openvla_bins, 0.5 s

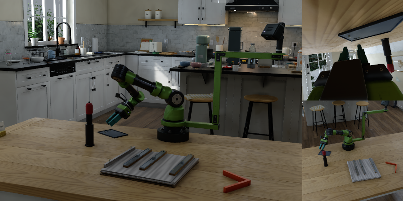R -227 122 2179, -71 65 -28, 48 16 -86, 30. Camera 1327, 2 -98 -18

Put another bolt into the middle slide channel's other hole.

130 131 133 130 129 127 82
